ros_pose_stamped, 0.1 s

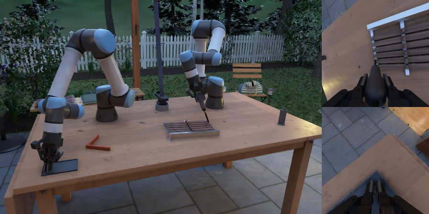R 625 -737 30, 27 -22 -94, -65 -76 -1, 7. L 359 126 183, 15 33 -93, -31 -88 -36, 34. Camera 1639 -570 612, -90 31 -32, 32 95 1
right_pose: {position: {x: 0.6249, y: -0.7366, z: 0.0304}, orientation: {x: 0.923, y: -0.341, z: 0.166, w: 0.058}}
right_gripper: {position: 0.0073}
left_pose: {position: {x: 0.3586, y: 0.1258, z: 0.1825}, orientation: {x: -0.968, y: 0.169, z: -0.048, w: 0.180}}
left_gripper: {position: 0.0342}

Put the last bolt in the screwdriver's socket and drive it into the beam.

right_pose: {position: {x: 0.6248, y: -0.7367, z: 0.0285}, orientation: {x: 0.923, y: -0.342, z: 0.165, w: 0.054}}
right_gripper: {position: 0.0004}
left_pose: {position: {x: 0.3586, y: 0.1257, z: 0.1833}, orientation: {x: -0.968, y: 0.169, z: -0.048, w: 0.180}}
left_gripper: {position: 0.0244}
